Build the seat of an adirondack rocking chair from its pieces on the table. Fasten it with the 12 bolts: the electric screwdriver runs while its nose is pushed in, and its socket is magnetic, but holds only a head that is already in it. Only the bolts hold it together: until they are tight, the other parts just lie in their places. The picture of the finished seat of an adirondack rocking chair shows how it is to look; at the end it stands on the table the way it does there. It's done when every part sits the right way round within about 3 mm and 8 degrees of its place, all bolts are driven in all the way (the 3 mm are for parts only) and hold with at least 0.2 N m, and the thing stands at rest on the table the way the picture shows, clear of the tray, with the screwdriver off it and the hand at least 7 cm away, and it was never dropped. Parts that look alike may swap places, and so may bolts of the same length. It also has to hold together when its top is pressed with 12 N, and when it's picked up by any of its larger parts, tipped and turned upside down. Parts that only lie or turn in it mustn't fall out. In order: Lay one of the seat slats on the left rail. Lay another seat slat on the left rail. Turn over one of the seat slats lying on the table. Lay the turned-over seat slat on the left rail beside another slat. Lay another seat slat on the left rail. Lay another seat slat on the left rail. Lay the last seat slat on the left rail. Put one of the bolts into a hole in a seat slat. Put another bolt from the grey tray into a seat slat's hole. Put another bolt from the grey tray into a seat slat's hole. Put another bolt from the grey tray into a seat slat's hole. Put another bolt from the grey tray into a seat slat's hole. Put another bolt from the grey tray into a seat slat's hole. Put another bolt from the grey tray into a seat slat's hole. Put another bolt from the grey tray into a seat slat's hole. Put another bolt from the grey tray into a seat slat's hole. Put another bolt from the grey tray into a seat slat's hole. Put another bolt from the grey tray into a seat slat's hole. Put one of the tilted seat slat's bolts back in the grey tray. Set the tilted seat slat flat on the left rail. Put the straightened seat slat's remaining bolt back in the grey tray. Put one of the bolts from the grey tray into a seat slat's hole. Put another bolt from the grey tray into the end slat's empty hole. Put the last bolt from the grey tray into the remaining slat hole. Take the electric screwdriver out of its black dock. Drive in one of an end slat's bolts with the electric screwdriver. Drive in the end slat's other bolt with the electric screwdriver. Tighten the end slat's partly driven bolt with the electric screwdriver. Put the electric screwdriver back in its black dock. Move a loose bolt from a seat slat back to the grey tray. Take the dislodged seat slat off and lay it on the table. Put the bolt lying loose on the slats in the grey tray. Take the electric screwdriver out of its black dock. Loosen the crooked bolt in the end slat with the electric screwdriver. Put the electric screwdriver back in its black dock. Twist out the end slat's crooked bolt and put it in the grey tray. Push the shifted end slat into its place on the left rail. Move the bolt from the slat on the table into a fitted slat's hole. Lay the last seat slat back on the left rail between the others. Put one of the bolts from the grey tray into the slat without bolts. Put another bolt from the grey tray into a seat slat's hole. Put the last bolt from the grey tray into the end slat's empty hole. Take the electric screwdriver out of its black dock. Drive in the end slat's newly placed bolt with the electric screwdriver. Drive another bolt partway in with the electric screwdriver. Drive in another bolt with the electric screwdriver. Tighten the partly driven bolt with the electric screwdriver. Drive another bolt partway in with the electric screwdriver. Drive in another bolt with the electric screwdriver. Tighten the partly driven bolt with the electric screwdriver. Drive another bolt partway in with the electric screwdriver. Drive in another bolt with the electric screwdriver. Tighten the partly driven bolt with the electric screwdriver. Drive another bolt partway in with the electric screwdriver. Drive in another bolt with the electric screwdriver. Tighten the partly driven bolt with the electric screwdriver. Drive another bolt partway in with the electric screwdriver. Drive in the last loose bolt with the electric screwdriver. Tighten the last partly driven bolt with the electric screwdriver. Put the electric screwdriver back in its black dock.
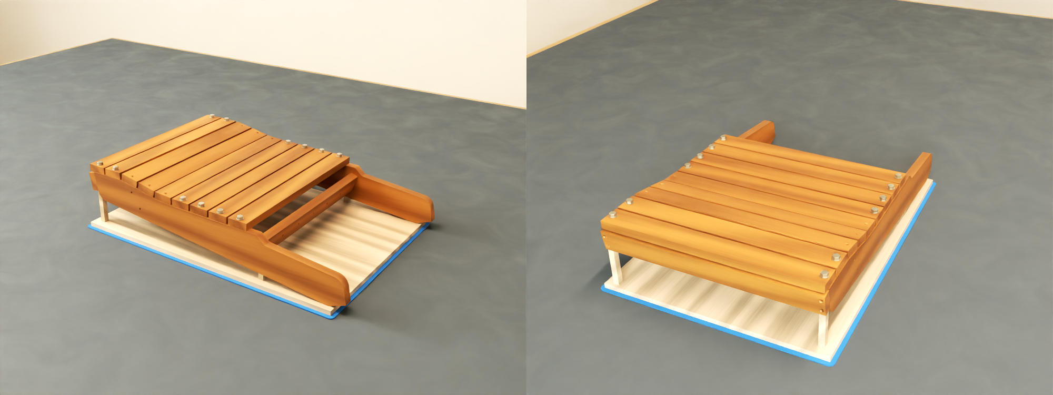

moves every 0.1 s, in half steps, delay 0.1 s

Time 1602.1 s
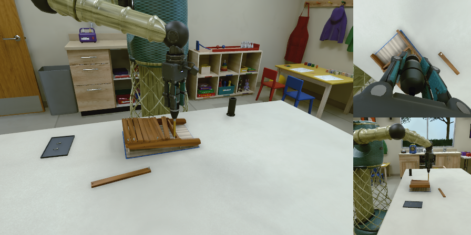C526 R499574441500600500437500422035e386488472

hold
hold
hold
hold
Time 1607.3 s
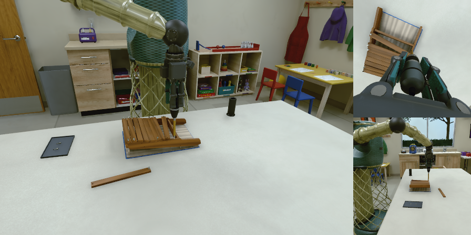C526 R499573440500600500536500407035e389476473

R496500500
hold
R500498500
R502498500
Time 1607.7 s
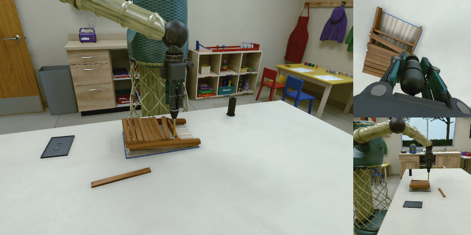C526 R499574440501600501536500407035e389477473

R504498500
R504498502
hold
R500498504
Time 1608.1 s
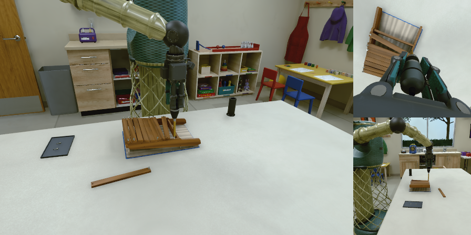C526 R499574440500600501536501407035e390477473

hold
R498498502
R498500500
R498500500
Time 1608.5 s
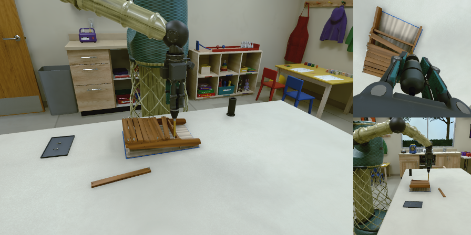C526 R499574441500600500536500407035e389477473

R500500500
hold
R502502500
hold
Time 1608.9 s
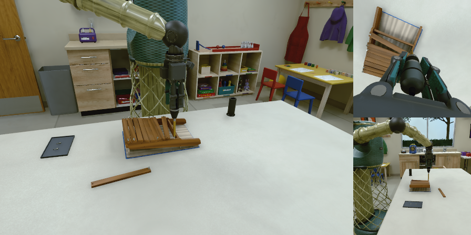C526 R499574440501600500536500407035e389477473

hold
R500502500500492500500
R500502500500472500500
R500502500500446500500
